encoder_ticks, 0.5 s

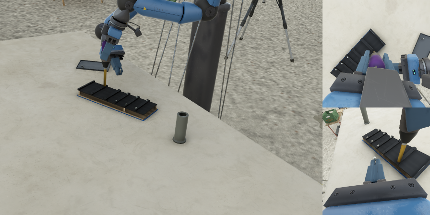R joints -11 -1 65 71 -61 74, 404 33 75, 15 86 -48, 98 -17 0, 2. L joints -21 1 99 4 -80 -11, 483 44 166, 30 -18 -94, -54 -84 -1, 37. Torso joints 816. Base. Camera 1222 1280 735, -57 -67 -48, -79 61 9
1926,2035,2784,2852,1358,2890,2,1806,2058,3172,2088,1143,1919,37,816,0,0,2048

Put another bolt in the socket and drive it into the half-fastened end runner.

1926,2032,2790,2851,1358,2893,0,1806,2060,3221,2090,1089,1922,27,816,0,0,2048
